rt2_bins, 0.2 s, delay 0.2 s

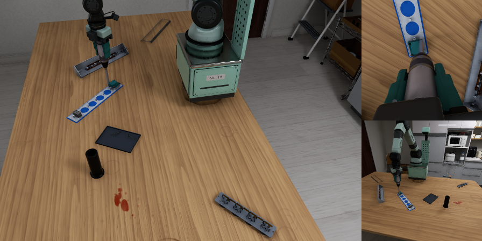R 418 -116 185, -1 -2 -100, 71 -71 1, 37. Camera 345 1025 859, -17 -70 -70, -98 22 2

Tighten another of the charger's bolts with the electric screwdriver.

0 128 128 125 128 128 128 186
